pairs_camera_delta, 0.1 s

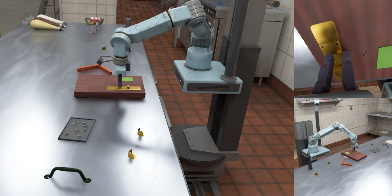R -124 -73 1375, -9 90 42, -11 -43 90, 17. Base. Camera 586, 7 -90 -43

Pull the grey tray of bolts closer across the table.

position x=+0 y=-17 z=-7 rotation rx=+0.0 ry=+0.2 rz=+0.1 | base forward=+0 left=+0 turn_left=+0.0
